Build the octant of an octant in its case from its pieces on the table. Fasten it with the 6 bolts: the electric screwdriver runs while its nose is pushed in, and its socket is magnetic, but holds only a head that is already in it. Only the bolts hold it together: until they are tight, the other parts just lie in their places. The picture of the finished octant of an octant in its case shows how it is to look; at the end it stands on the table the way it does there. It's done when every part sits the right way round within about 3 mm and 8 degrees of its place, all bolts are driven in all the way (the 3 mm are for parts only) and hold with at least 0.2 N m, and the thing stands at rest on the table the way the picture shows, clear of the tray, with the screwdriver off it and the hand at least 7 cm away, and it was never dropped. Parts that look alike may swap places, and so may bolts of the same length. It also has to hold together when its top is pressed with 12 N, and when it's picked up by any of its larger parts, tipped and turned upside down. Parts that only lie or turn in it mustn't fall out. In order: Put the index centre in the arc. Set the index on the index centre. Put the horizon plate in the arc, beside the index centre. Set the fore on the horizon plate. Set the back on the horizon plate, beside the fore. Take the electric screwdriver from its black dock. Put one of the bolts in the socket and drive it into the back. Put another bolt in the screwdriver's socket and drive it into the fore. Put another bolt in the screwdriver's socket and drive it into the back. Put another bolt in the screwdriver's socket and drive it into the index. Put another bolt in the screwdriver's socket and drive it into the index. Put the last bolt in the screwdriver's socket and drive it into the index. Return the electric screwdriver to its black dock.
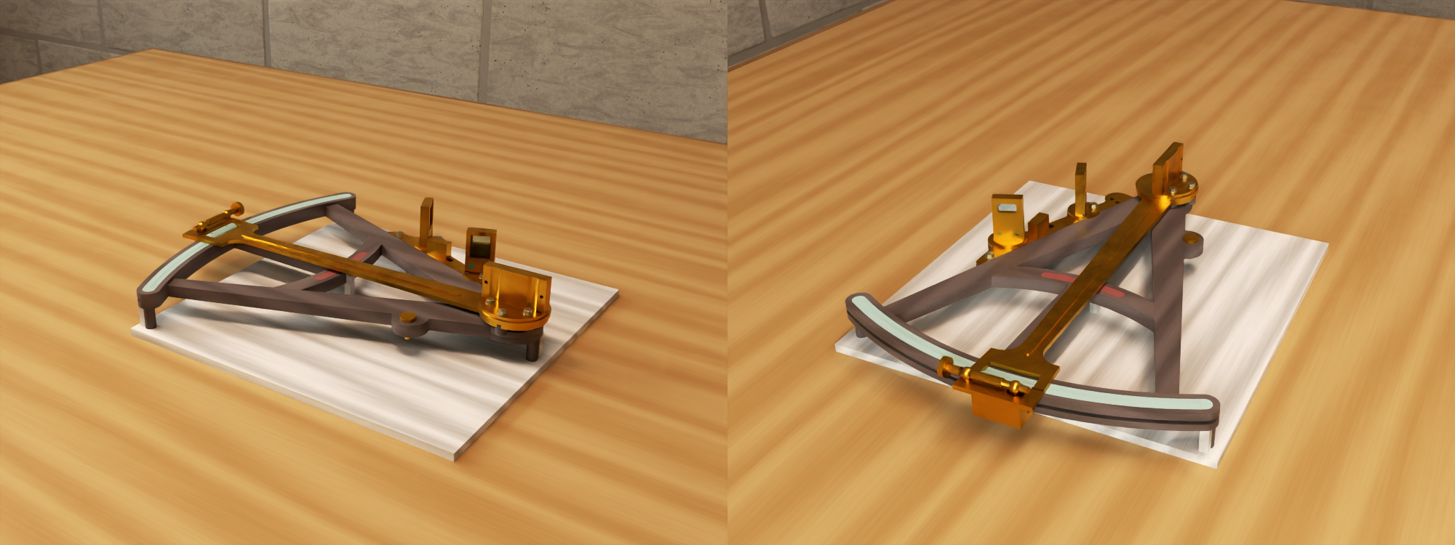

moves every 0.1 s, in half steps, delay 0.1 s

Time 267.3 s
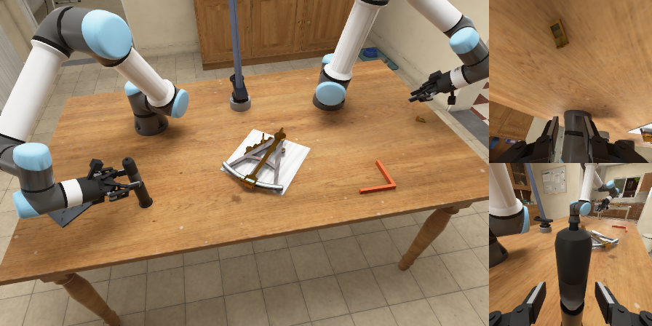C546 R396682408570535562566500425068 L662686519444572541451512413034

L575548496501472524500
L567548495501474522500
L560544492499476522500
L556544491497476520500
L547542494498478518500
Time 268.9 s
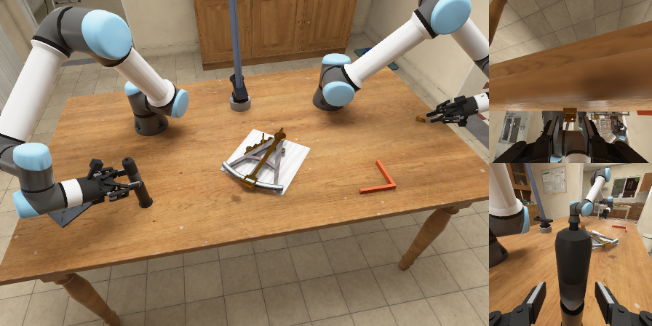C546 R396682408570535562566500425068 L686710517413547512486500401034

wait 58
L496502501
L492502501
L492502501
L492502501500498500500
L492504503
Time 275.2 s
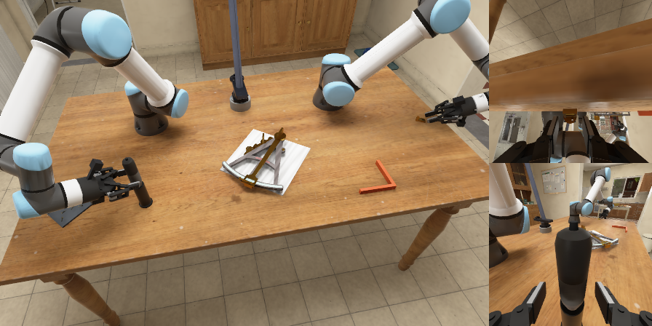C546 R396682408570535562566500425068 L685710517413547512486500401034

L494504503
L494504501
L492504501
L496506499
L500506500
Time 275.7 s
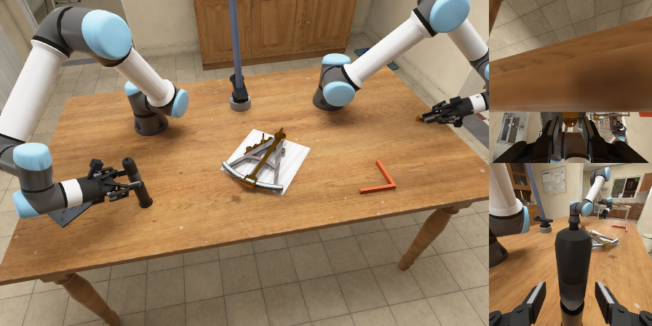C546 R396682408570535562566500425068 L683712518412547512487500401034

L500506500
L500504500
L500506500
L500500500
hold
hold
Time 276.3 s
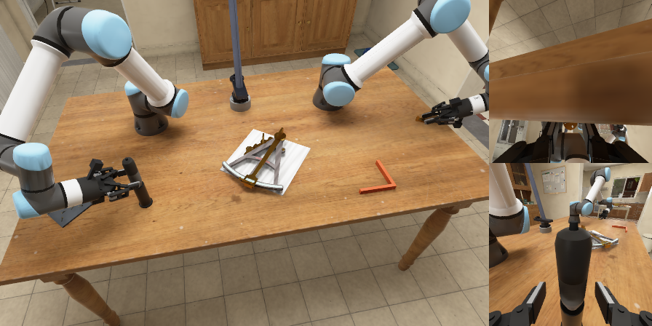C546 R396682408570535562566500425068 L683712518412547512487500401034

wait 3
L500500500500500500490
L500500500500500500490
L500500500500500500490
L500500500500500500475
hold
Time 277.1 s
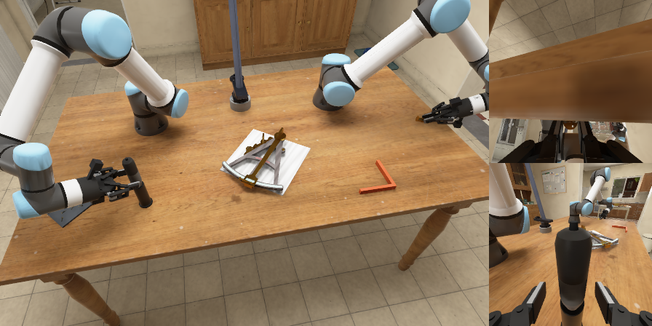C546 R396682408570535562566500425068 L683712518413547512487500401021

hold
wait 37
L500494500
L498488500
L490480497500504498500
L479474493501508494500
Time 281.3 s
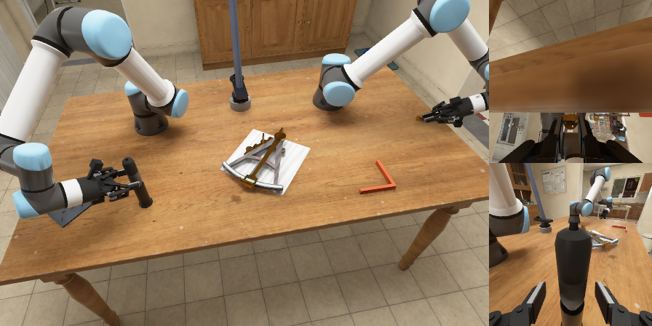C546 R396682408570535562566500425068 L683711518413547511487500401020

L464470485504514488500
R500500500 L447472477504520484500
L428474466503526478500
L415478460502530474500
L411484460502532472500
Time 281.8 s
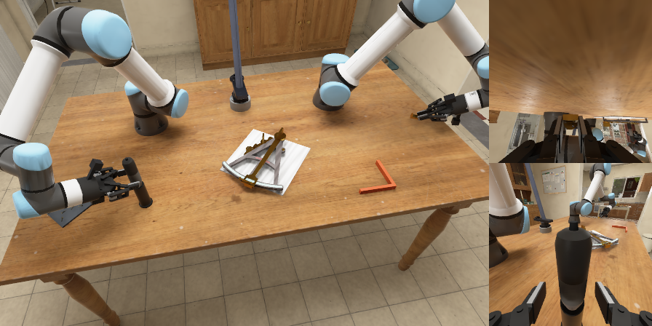C546 R396682408570535562566500425068 L670704512421557525472504404020

L411486458500530474500
L411486458498530473500
L411486460496530471500
L409486459494530473500
L407486459491530475500
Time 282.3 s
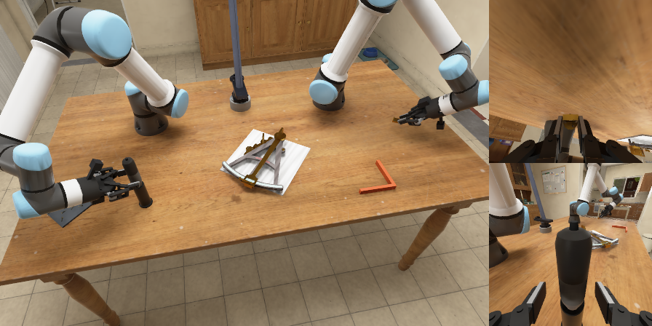C546 R396682408570535562566500425068 L646700501449574545447515416020

L404490461489530474500
L406492463487528476500
L404494463485526478500
L404492465483526477500
L403492469483528479500
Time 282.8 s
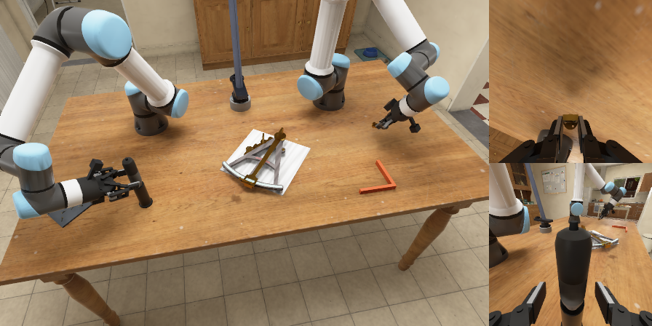C546 R396682408570535562566500425068 L619698490482587547430522432021

L405492469480526481500
L405492471478526483500
L405492473478526485500
L403492475478526487500
L399492474475526489500
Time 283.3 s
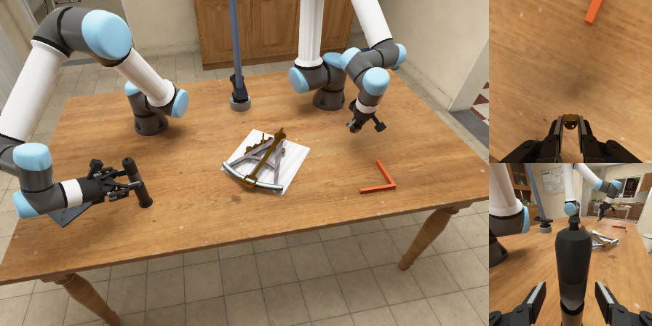C546 R396682408570535562566500425068 L593696482511594531419527448021

L398492476475524491500
L400492478475524493500
L399494482475524495500
L397496486473524494500
L397496488472526496500
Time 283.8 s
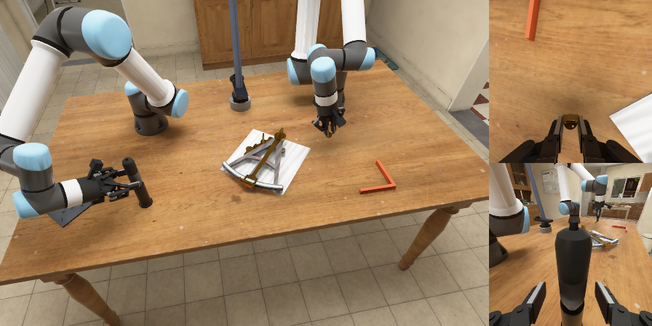C546 R396682408570535562566500425068 L565694476526596504411526462021

L397494488474526500500
L396494490473524502500
L398496490473524504500
L397498488473524506500
L397498488473524508500
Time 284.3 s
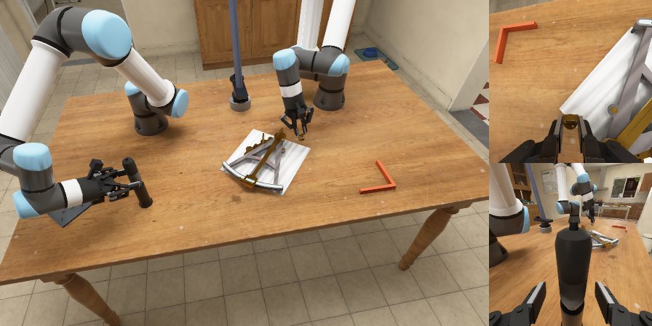C546 R396682408570535562566500425068 L536692474525593473404520478020

L396498490472524510500
L398500490474526513500
L398500492476526513500
L400502494476524515500
L412510496480520513500
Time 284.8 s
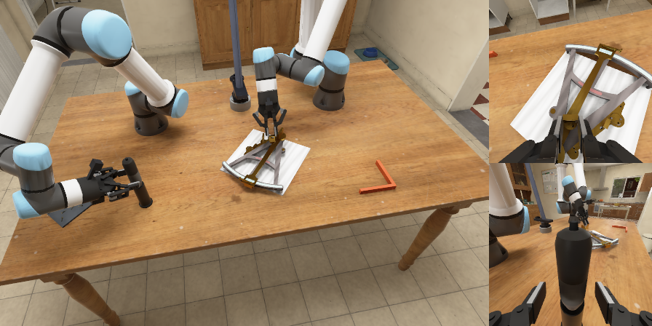C546 R396682408570535562566500425068 L508691472509584447400509497020

L428516496484516512500
L450520495488512511500
L468520496493508507500
L484518496
L496512497
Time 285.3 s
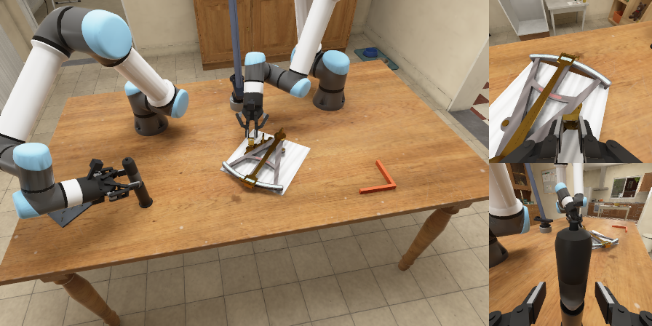C546 R396682408570535562566500425068 L491695472493577436400500510020

L500506498500502500500
L500504498
hold
hold
hold
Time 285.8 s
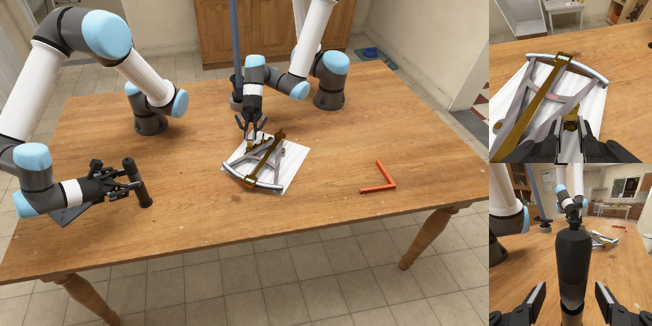C546 R396682408570535562566500425068 L490697471492576436401500511020

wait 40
L498504500
L498510498502502498500
L500508498504502499500
L500502500502500500500
hold
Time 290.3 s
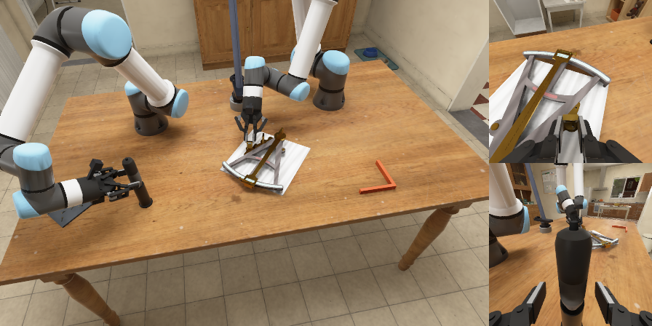C546 R396682408570535562566500425068 L490698471492578437401500512021

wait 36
L500502500
L500504500
L500506500
L500506500
L500504500
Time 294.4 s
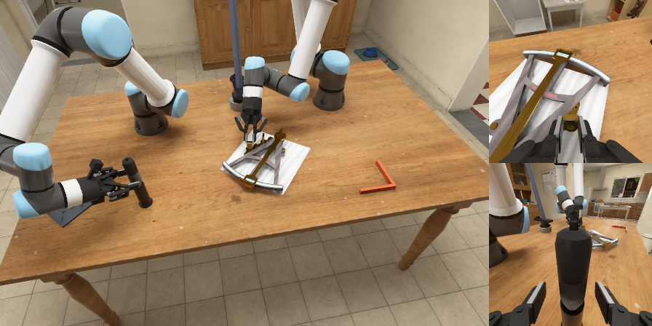C546 R396682408570535562566500425068 L490699471493578437401500512021

L500506500
L500506500
L500508500
hold
L500508500
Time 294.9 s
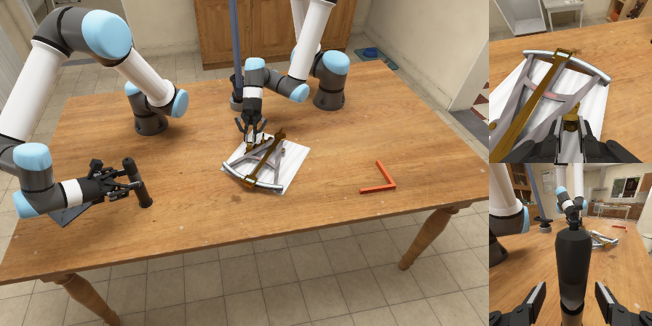C546 R396682408570535562566500425068 L490699471492577437401500512020

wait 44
L500506500
L500504500502500500514
hold
hold
L500502500
L500502500
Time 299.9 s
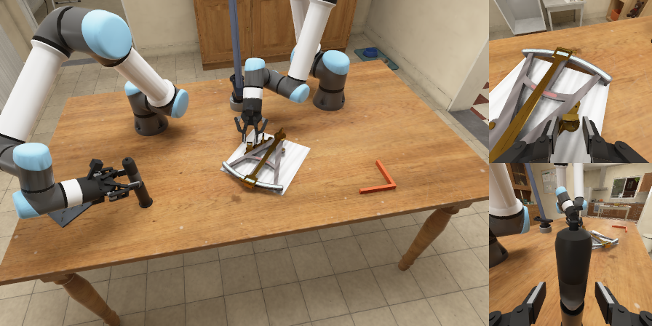C546 R396682408570535562566500425068 L490700471492577437401500512035

hold
hold
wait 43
L500496502
L501490504500500498505
L502480502502502498500
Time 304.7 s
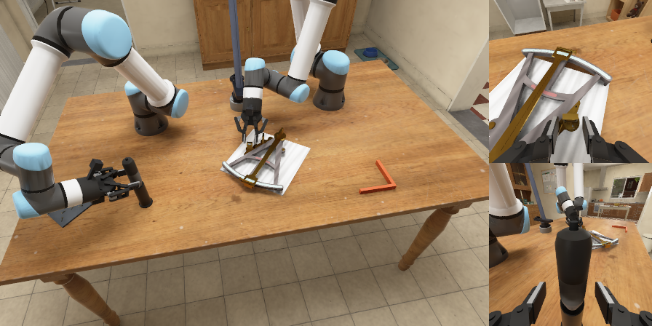C546 R396682408570535562566500425068 L490700471493577437401500512036

L498468500506504497500
L497454492509504493500
L498444484511506491506
L496436473515508490500
L495430465518510488506
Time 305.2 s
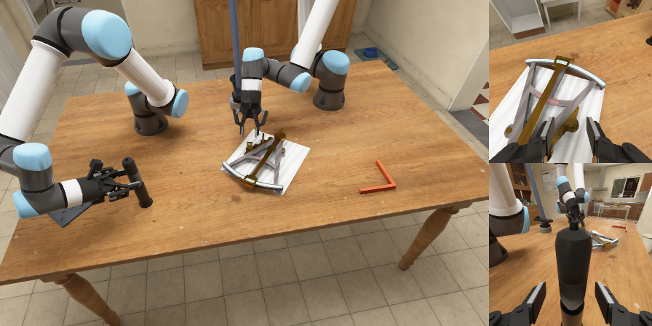C546 R396682408570535562566500425068 L489688469494582443401504516046

L495426463520510489500
L495426465522510489505
L494428467522512489500
L495428465521512491506
L495426465521510493500
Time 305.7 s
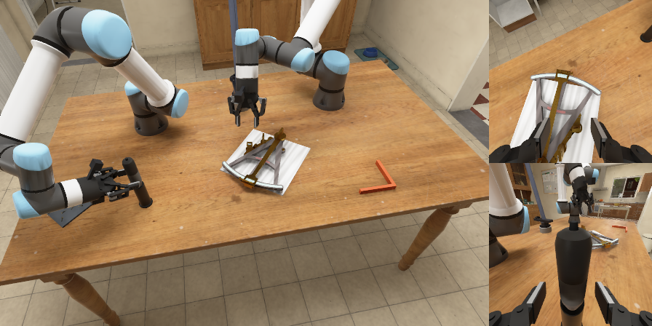C546 R396682408570535562566500425068 L488668459499592460405511528063

L497424465521510493503
L499426466521510495500
L497426463523510495500
L495428463523510495500
L493430463523510497500
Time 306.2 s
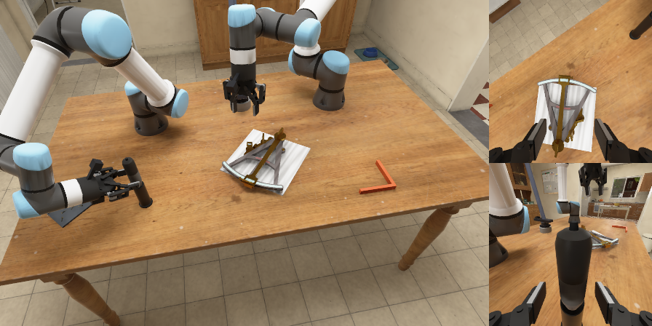C546 R396682408570535562566500425068 L487648449501598479408509539067

L491430464520510499500
L492434467520508499504
L494446473518506498500
L497460477514504500500
L498474484510504501497
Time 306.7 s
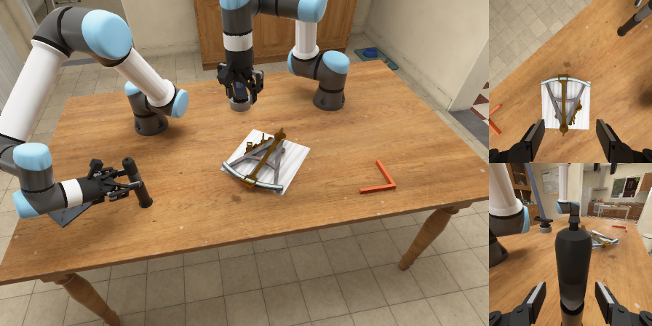C546 R396682408570535562566500425068 L485630441501600497412502547071

L497484490506502501500
L497492495
L498498498502500500500
hold
hold
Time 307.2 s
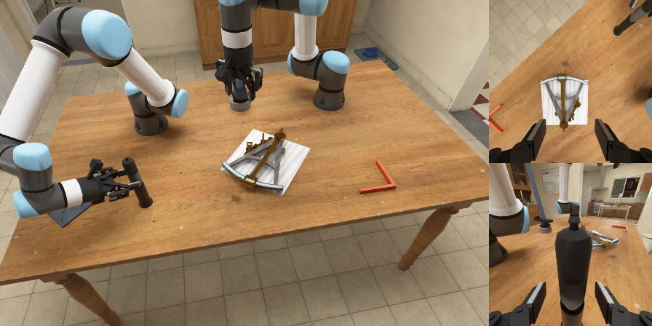C546 R396682408570535562566500425068 L485626439501600501413500549068

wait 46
R502500500500500500484
R504498501
R508496501
R511500506
R513504508
